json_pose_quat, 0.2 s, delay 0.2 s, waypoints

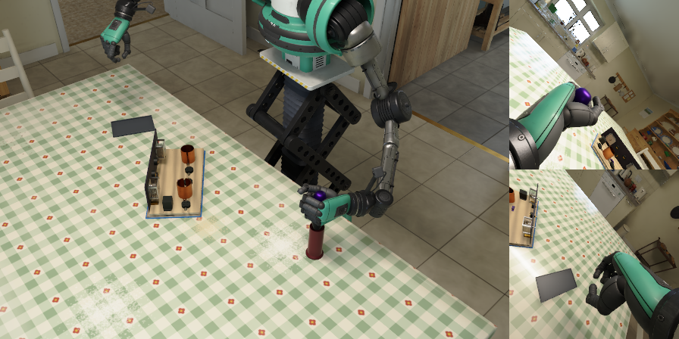R 480 -361 239, 0 0 -100, 91 42 0, 4, tips 18 33 107, 18 61 108, 6 43 74, -10 40 66, -21 39 60. L 362 462 192, 49 -87 8, -86 -49 -13, 0, tips 35 -64 102, 20 -38 69, 5 -36 68, -9 -32 64, -22 -30 62. Base. Camera 989 1219 1069, -43 -64 -63, -83 56 -1
{"right": {"position": [0.480, -0.361, 0.239], "rotation": [0.003, 0.540, 0.841, 0.000], "gripper": 0.004, "thumb": [0.018, 0.033, 0.107], "index": [0.018, 0.061, 0.108], "middle": [0.006, 0.043, 0.074], "ring": [-0.010, 0.040, 0.066], "little": [-0.021, 0.039, 0.060]}, "left": {"position": [0.362, 0.462, 0.192], "rotation": [0.329, 0.561, -0.381, 0.657], "gripper": 0.000, "thumb": [0.035, -0.064, 0.102], "index": [0.020, -0.038, 0.069], "middle": [0.005, -0.036, 0.068], "ring": [-0.009, -0.032, 0.064], "little": [-0.022, -0.030, 0.062]}, "base": [0.000, 0.000, 0.000]}

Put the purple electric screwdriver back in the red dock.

{"right": {"thumb": [0.017, 0.033, 0.107], "middle": [0.007, 0.043, 0.073]}, "left": {"position": [0.362, 0.462, 0.190], "rotation": [0.330, 0.562, -0.380, 0.656], "thumb": [0.034, -0.065, 0.102], "index": [0.022, -0.046, 0.056], "middle": [0.005, -0.042, 0.056], "ring": [-0.010, -0.042, 0.056], "little": [-0.023, -0.039, 0.050]}}
